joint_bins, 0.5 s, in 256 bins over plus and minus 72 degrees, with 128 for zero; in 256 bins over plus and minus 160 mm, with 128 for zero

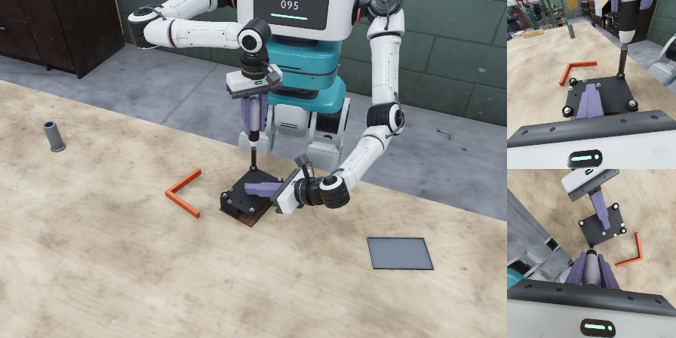R joints 89 18 -82 103 -89 99 47, 394 -25 206, 0 -1 -100, 62 -78 1, 30. L joints 40 14 -33 59 -86 87 -89, 483 -8 67, -24 -86 -45, -96 27 -1, 0. Torso joints 358. Base. Camera 1271 244 918, -70 -22 -68, -29 96 -1

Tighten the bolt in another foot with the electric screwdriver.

127 128 127 128 127 127 128 1 128 128 128 128 128 128 128 0 128 128 128 128
